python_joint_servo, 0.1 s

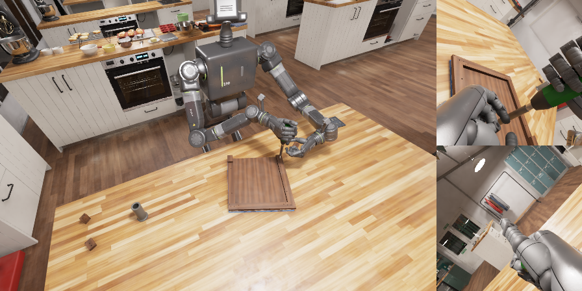R joints 36 11 -54 112 153 53 -39, 518 89 281, 53 85 -1, 85 -53 1, 0, tips 65 96 80, 22 45 75, 5 43 75, -12 42 74, -29 48 77. L joints 40 22 -27 68 108 -81 13, 475 60 145, -65 -75 -13, -75 62 22, 5, tips 18 -33 107, 18 -62 108, 7 -43 74, -10 -40 66, -22 -39 59. Torso joints 283. Base. Camera 1011 -471 850, -68 25 -69, 41 91 -7
right.servo_j([0.622, 0.190, -0.942, 1.954, 2.663, 0.920, -0.675])
right.gripper.move(0.000)
right.move_thumb(0.065, 0.096, 0.080)
right.move_index(0.022, 0.045, 0.075)
right.move_middle(0.005, 0.043, 0.075)
right.move_ring(-0.012, 0.042, 0.074)
right.move_little(-0.029, 0.048, 0.077)
left.servo_j([0.702, 0.387, -0.477, 1.178, 1.892, -1.415, 0.229])
left.gripper.move(0.005)
left.move_thumb(0.018, -0.033, 0.107)
left.move_index(0.018, -0.062, 0.108)
left.move_middle(0.007, -0.043, 0.074)
left.move_ring(-0.010, -0.040, 0.066)
left.move_little(-0.022, -0.039, 0.059)
torso.move(0.283)
base.move(0.000, 0.000, 0.000)

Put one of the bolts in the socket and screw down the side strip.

right.servo_j([0.580, 0.219, -0.965, 1.885, 2.628, 0.786, -0.612])
right.move_thumb(0.064, 0.096, 0.079)
right.move_index(0.022, 0.046, 0.073)
right.move_middle(0.005, 0.044, 0.071)
right.move_ring(-0.012, 0.042, 0.072)
left.servo_j([0.728, 0.455, -0.543, 1.263, 1.789, -1.425, 0.309])
left.move_little(-0.021, -0.039, 0.059)
